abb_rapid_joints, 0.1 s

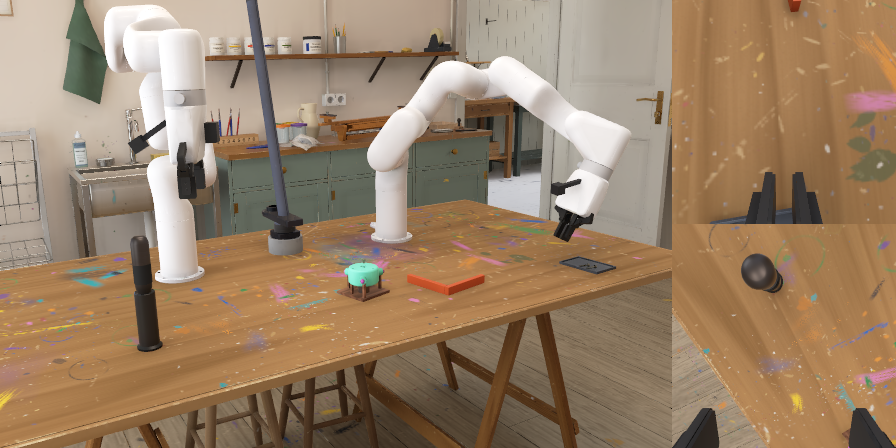R joints 14 -9 -22 113 -3 76 111, 489 -400 308, 0 0 -100, -89 46 0, 86. L joints -42 37 19 88 8 75 -119, 566 514 106, -14 -42 -89, -99 4 14, 12. Camera 1656 -730 516, -85 46 -24, 48 88 -3
T_ROB_R: MoveAbsJ [14.2,-9.4,-21.7,113.2,-3.4,75.5,110.8], vmax, fine, tool0;
T_ROB_R: g_MoveTo 85.9;
T_ROB_L: MoveAbsJ [-42.1,36.9,19.0,88.0,7.8,75.5,-118.7], vmax, fine, tool0;
T_ROB_L: g_MoveTo 11.6;

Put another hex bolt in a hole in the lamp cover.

T_ROB_L: MoveAbsJ [-42.7,45.4,20.1,74.7,2.1,82.9,-133.7], vmax, fine, tool0;
T_ROB_L: g_MoveTo 21.6;
